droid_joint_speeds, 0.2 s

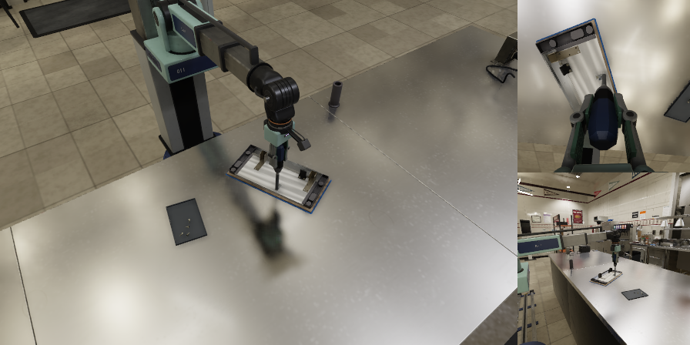R joints 3 96 144 144 1 -96 -14, 796 -42 920, 1 0 -100, 18 -98 0, 30. Torso joints 580. Base. Camera 1359 -471 1647, -56 36 -74, 55 84 -1

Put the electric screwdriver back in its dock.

[-0.05, 0.07, -0.011, -0.011, 0.00, -0.07, 0.05, 0.99, 0.000, 0.000, 0.000, 0.00]
